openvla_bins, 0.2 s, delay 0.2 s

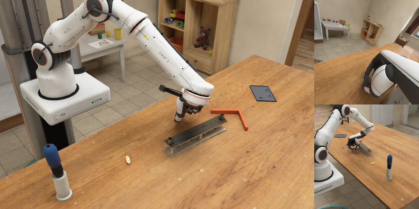R 86 51 1168, -25 71 66, 29 -60 75, 0, tips 25 56 155, 26 76 157, 9 62 97, -14 58 86, -31 57 78. Base. Camera 717, 1 -84 -55

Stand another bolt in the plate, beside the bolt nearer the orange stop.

130 129 125 132 152 143 1 128 128 128 128 128 128 128 128 128 128 128 128 128 128 128 128 128 128
